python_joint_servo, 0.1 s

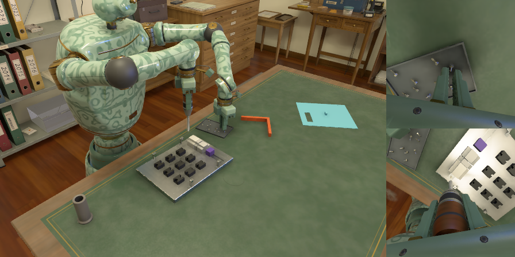R joints 120 16 -98 103 -106 101 18, 453 -16 200, 0 0 -100, 58 -82 0, 38. L joints 110 25 -123 89 -101 71 93, 544 145 23, 0 0 -100, 79 -61 0, 8. Torso joints 229. Base. Camera 930 -903 775, -38 73 -57, 89 45 -1
right.servo_j([2.089, 0.280, -1.705, 1.789, -1.852, 1.757, 0.322])
right.gripper.move(0.038)
left.servo_j([1.926, 0.434, -2.145, 1.558, -1.771, 1.241, 1.621])
left.gripper.move(0.008)
torso.move(0.229)
base.move(0.000, 0.000, 0.000)

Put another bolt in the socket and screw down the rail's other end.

right.servo_j([2.091, 0.280, -1.704, 1.789, -1.850, 1.758, 0.321])
right.gripper.move(0.028)
left.servo_j([1.916, 0.434, -2.147, 1.556, -1.778, 1.232, 1.627])
left.gripper.move(0.009)
